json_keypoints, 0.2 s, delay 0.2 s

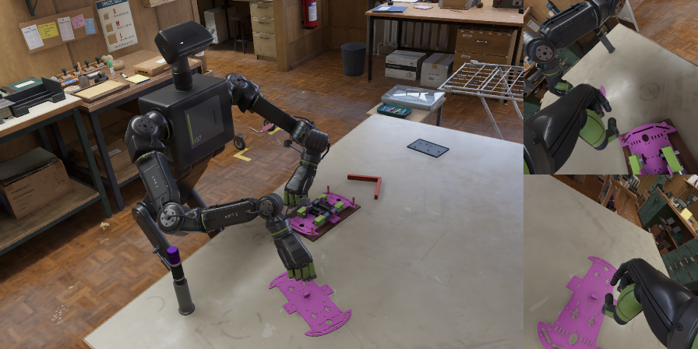R 648 -204 847, 3 7 -100, 93 -36 0, 8, tips 17 31 107, 18 63 107, 6 43 74, -10 40 66, -21 39 59. L 471 9 892, 0 0 -100, 0 100 0, 5, tips 18 -33 107, 18 -61 108, 6 -44 74, -10 -40 66, -21 -39 59. Base. Camera 1223 -950 1759, -58 63 -52, 77 63 -9
{"right": {"points": [644.5, -212.2, 966.7, 635.4, -198.8, 847.0, 661.3, -208.8, 847.1], "thumb": [17.4, 30.6, 106.7], "index": [18.0, 63.3, 107.5], "middle": [6.2, 43.5, 73.9], "ring": [-10.0, 40.0, 65.8], "little": [-21.4, 38.8, 59.4]}, "left": {"points": [471.7, 9.5, 1011.7, 471.3, 21.4, 891.7, 471.3, -3.1, 891.7], "thumb": [17.8, -32.9, 106.6], "index": [18.1, -61.4, 107.7], "middle": [6.4, -43.6, 73.9], "ring": [-10.0, -40.1, 66.3], "little": [-21.0, -38.7, 59.4]}, "base": [0.0, 0.0, 0.000]}

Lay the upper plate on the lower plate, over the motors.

{"right": {"points": [650.9, -201.1, 911.3, 637.6, -196.1, 791.3, 663.5, -206.5, 791.2], "thumb": [17.4, 30.4, 106.7], "index": [18.2, 63.2, 107.8], "ring": [-10.0, 40.2, 65.6], "little": [-21.0, 39.2, 59.0]}, "left": {"points": [471.6, 9.5, 1011.8, 471.2, 21.5, 891.7, 471.2, -3.0, 891.8], "thumb": [17.8, -33.0, 106.6], "index": [18.5, -61.2, 107.9], "middle": [6.4, -43.6, 73.4], "ring": [-10.1, -40.1, 66.4], "little": [-20.9, -38.7, 59.4]}, "base": [-0.1, -0.2, 0.000]}
